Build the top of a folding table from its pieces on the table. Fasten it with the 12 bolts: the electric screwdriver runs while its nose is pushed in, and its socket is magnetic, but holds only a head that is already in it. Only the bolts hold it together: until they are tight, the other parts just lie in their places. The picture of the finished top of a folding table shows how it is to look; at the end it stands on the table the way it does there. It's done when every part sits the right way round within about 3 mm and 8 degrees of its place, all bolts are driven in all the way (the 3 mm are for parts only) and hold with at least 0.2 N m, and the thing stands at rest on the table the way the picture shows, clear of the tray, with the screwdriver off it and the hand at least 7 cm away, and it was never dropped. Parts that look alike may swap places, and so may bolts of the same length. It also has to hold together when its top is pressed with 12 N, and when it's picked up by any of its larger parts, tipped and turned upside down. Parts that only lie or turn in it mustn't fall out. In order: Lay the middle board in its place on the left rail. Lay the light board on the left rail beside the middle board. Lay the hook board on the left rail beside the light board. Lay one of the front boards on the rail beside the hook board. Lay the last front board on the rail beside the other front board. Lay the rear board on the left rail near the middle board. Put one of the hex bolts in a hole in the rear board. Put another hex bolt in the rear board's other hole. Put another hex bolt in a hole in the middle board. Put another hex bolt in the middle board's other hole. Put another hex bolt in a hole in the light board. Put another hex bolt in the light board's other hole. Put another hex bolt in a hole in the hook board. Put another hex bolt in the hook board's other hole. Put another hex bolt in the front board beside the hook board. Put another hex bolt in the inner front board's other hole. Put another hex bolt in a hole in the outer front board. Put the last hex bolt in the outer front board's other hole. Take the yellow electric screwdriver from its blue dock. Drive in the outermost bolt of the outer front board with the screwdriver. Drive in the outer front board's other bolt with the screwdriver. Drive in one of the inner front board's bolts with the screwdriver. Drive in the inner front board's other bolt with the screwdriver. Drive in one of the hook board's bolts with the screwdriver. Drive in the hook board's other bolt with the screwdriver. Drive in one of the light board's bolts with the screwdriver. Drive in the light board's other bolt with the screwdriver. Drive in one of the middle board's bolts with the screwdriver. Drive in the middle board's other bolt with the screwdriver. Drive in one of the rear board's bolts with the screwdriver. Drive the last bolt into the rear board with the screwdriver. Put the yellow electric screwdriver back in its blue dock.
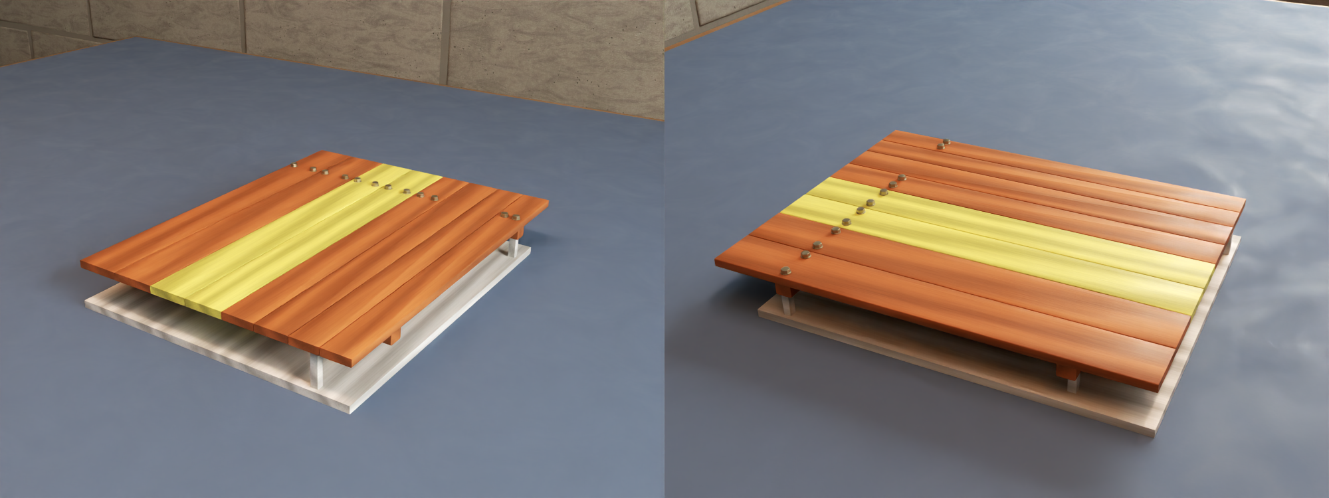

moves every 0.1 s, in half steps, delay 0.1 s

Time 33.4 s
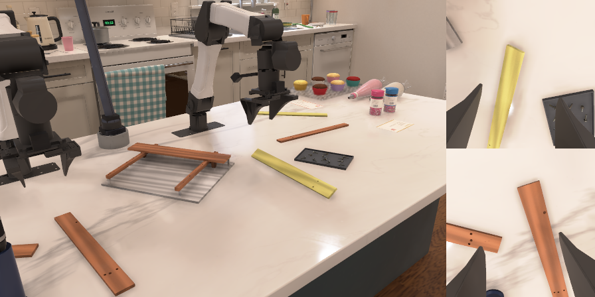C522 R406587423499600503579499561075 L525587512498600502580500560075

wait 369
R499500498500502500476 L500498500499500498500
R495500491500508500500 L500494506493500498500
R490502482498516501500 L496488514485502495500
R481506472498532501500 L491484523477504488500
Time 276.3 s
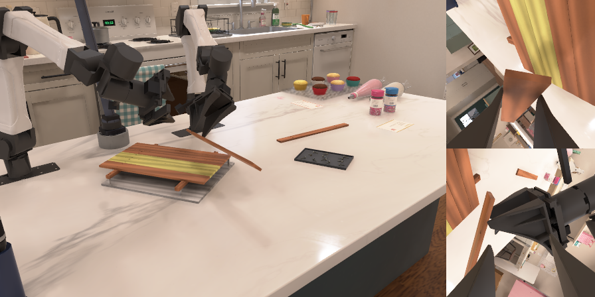C522 R467571485573543553494427568057 L484591487488563424563564543035

R446530523446458504500 L510516555527544458500
R446542489443460507500 L487512540521552466500
R443540462441462508500 L463506519510560475500
R439538444443460510500 L443502501501566480500
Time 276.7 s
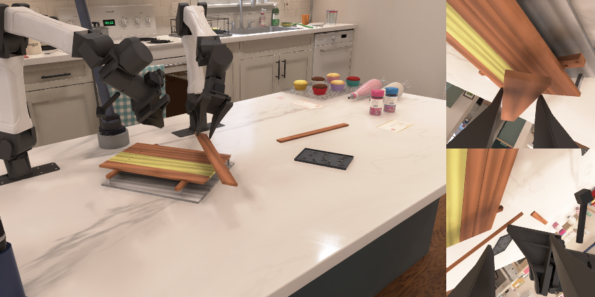C522 R455579486554568549472459587057 L483596498483580443591536523035

R432530442445454513500 L428498490495570485500
R430522447451450516500 L424498489492568488500
R427510449458448518500 L421498488491570489500
R430502455463446519500 L423498490488568489500
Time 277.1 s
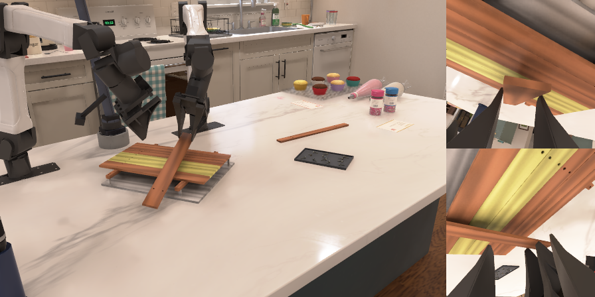C522 R443584476534586538448484584057 L471596498468582452595528483035

R440504467472450519500 L430498492488562492500
R453512479479456518500 L437498494488556495500
R472520489486470512500 L451498495490542498500
R492526499491482505500 L465496496493528498500
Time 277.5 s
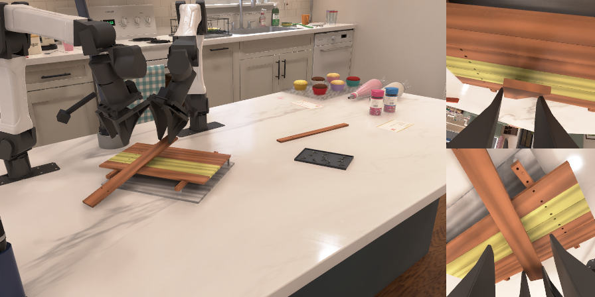C522 R432586470512595528424491564057 L457597498454581464579520443035

R497528503
R498522504
L486498502
hold
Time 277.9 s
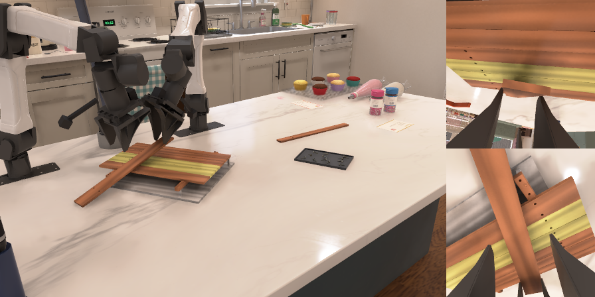C522 R431589471510596527422491562057 L456597497454581464578517440035

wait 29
R503504503500500500500
R505506503
R508510506
R511514509502500499500
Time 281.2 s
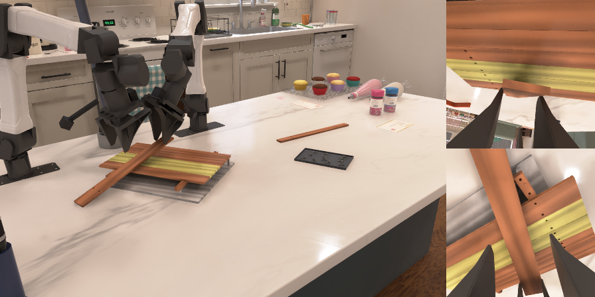C522 R432590471510596527422491562057 L456597497454581464578517440035

R515518511
R516520510502498499500
R518522511
R518522511
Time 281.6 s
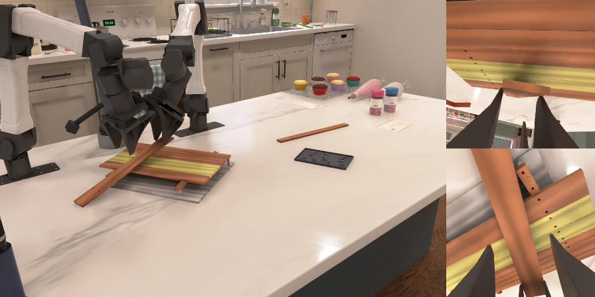C522 R435593473511595528422492561057 L456597497454581464578517440035

R515520511
R513518510
R509514508502498499500
R509510508
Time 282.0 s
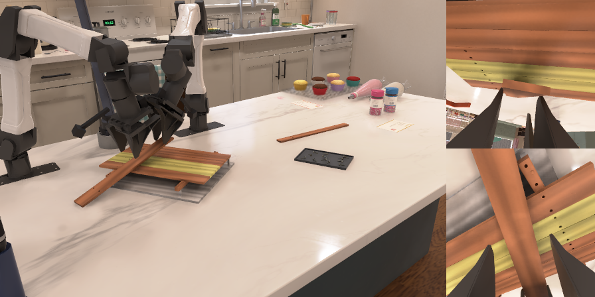C522 R437596474511595528422491561057 L456597497454581464578517440035

R508508506
hold
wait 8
R507502505
R504498502500500497473
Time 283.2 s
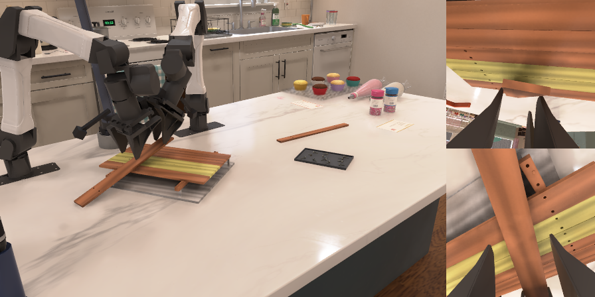C522 R437596474511595528421491561057 L456597497454581464578517440035

hold
hold
hold
hold
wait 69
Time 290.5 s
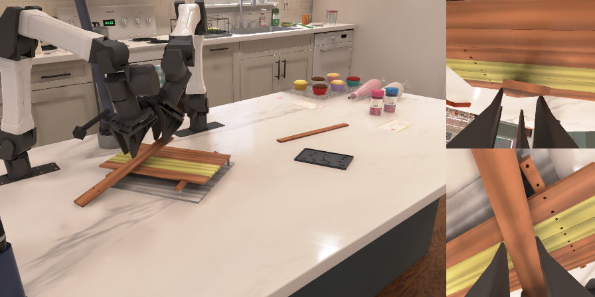C522 R437596474511595528421491561030 L456597497454581464578517439035

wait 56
R505498503500500497527
R506498500502500496500
R504498499505500493500
R502500499509500489500
R499504496512500487500
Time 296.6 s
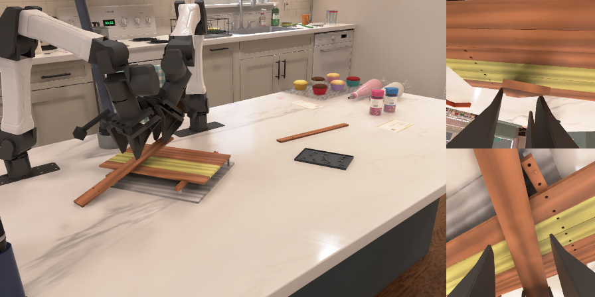C522 R437596474513595529421492561057 L456597497454581464578517439035

R499510493515498484500
R498512494517498483500
R499512496517498483500
R499512498514500485500
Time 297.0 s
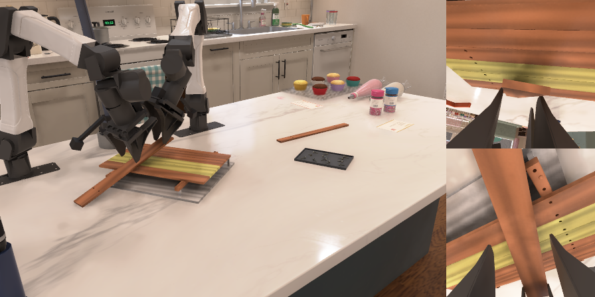C522 R437598473521590538420493560057 L456597497454581464578517439035

R500514503509500492500
R501518507506498498500
R504516507
R501514502
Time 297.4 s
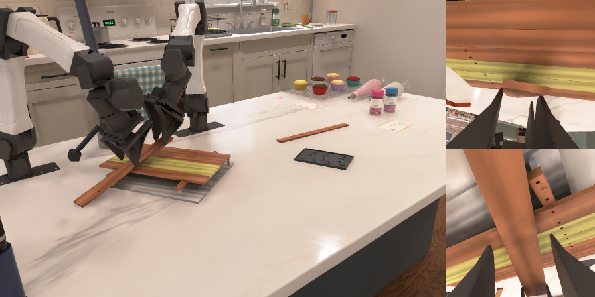C522 R437602474526586545419494558057 L456597497454581464578517439035

R498510501
R498508501501500502500
hold
hold
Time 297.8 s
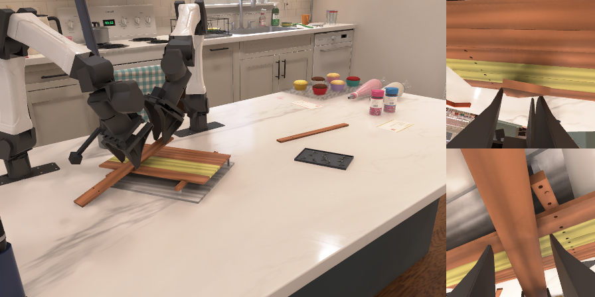C522 R437603474525586544419494559057 L456597497454581464578517439035

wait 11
R500500500500500500500
R500498500500500500473
hold
R501498502
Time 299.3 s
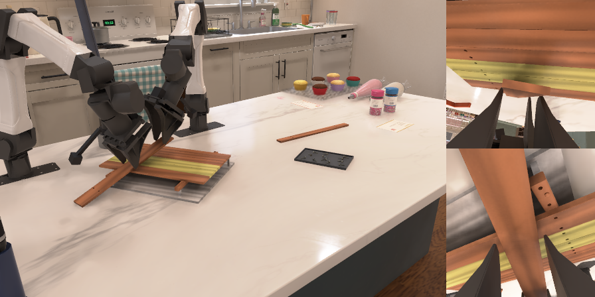C522 R437603474525586544419493559036 L456597497454581464578517439035

hold
hold
R502498499499500498495
hold
R502498499
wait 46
L487498503501506504517
hold
hold
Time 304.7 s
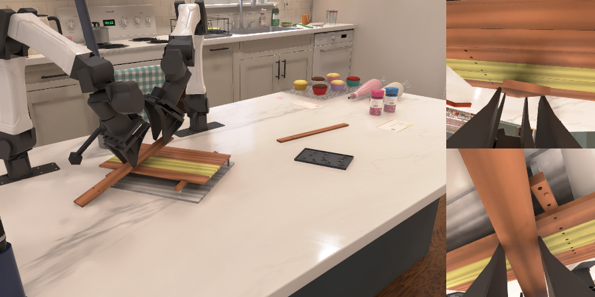C522 R437603474525586545419493559034 L456597497454581464577517439049

hold
L490496501500504503500
R501500502500500500500 L497486500497502503500
R501502504 L503476500497500503500
L508466501498496501500
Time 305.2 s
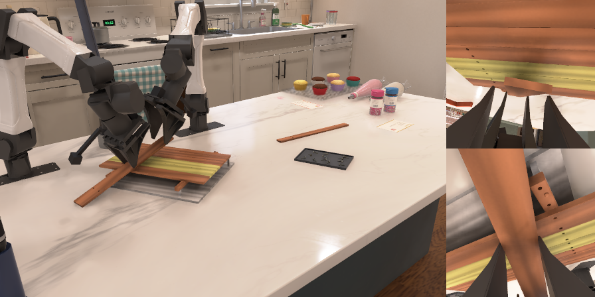C522 R437603474525586545419493559034 L457595497454581464578517439052

R501498502 L521462497503490500500
R500488500502500499500 L543468492507480499500
R502474499500500497500 L566478485513466500496
R502464499499502498500 L588494480518452500500
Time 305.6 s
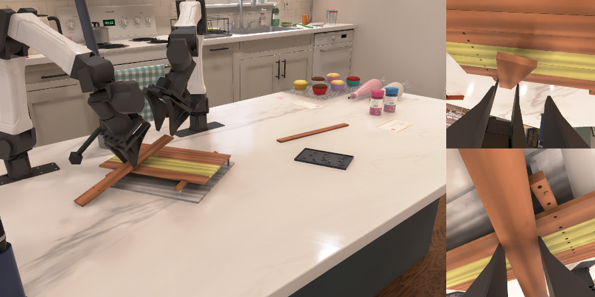C522 R437602474526586545419493559034 L464589495459583461585519451048

R500460494498508501500 L606504480523442502500
R504468489498518507500 L616510485523438502500
R508478482498528513500 L618512490523438502500
R513488475496542517500 L619510498523438502500
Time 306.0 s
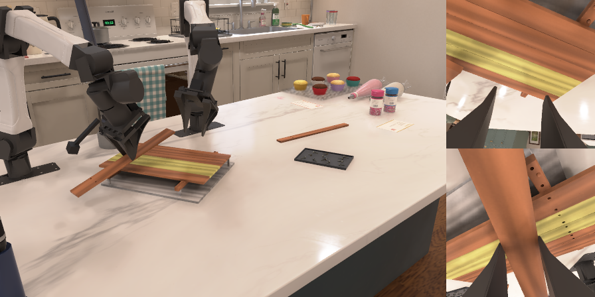C522 R437596472526587542424491565034 L483590492473587460596524486048

R518496472494554521500 L620510505520438501500
R518502469495560522500 L618510515518438503500
R521504466496564520500 L617514523520438504500
R522506470496564517500 L615516530520440504500
